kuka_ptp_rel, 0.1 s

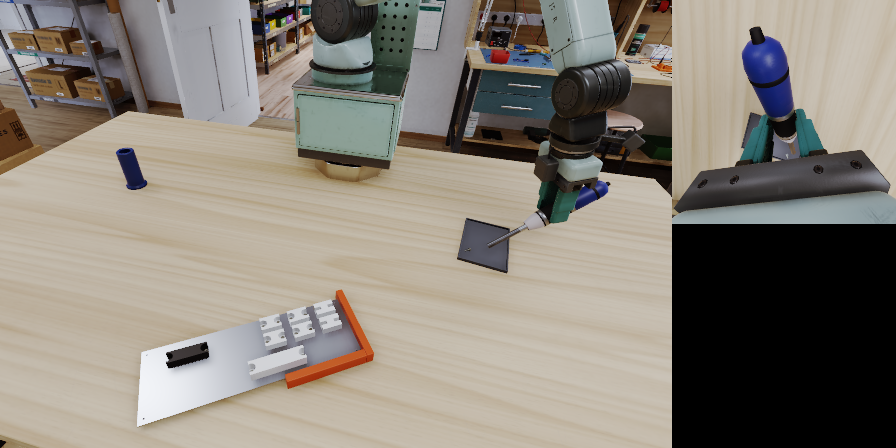R joints -67 52 -16 94 39 35 96, 278 442 878, -7 17 -98, 94 33 -1, 32. Camera 897 161 1247, -77 -16 -61, -23 97 3

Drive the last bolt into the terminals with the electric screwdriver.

PTP_REL {A1 -3.57, A2 2.37, A3 -3.11, A4 -2.24, A5 -2.39, A6 2.85, A7 4.77}
GRIP(0.4)
